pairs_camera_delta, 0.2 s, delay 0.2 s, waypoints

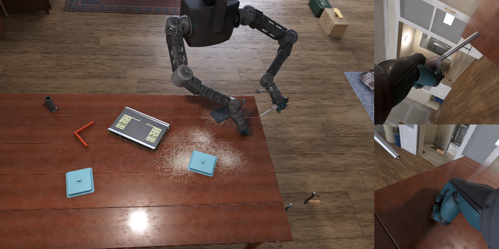R 362 40 1780, 17 49 86, 43 74 -51, 2, tips 18 34 106, 18 59 108, 6 44 68, -10 41 61. L 600 -83 1741, 52 77 38, -7 -40 91, 0, tips 36 -63 103, 20 -35 70, 5 -33 70, -9 -31 65. Base. Camera 1419, 8 -59 -80

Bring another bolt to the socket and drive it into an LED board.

R: position x=+0 y=+0 z=+0 rotation rx=+0.1 ry=+0.1 rz=+0.1 grip=+1 thumb thumb_x=+0 thumb_y=+0 thumb_z=+0 index index_x=+0 index_y=+1 index_z=+0 middle middle_x=+0 middle_y=+0 middle_z=+1 ring ring_x=+0 ring_y=+0 ring_z=+3 | L: position x=-1 y=+1 z=+0 rotation rx=+0.1 ry=-0.3 rz=+0.3 thumb thumb_x=-1 thumb_y=-1 thumb_z=-1 index index_x=+1 index_y=-9 index_z=-14 middle middle_x=+0 middle_y=-15 middle_z=-8 ring ring_x=-1 ring_y=-12 ring_z=-13 | base forward=+0 left=+0 turn_left=+0.0
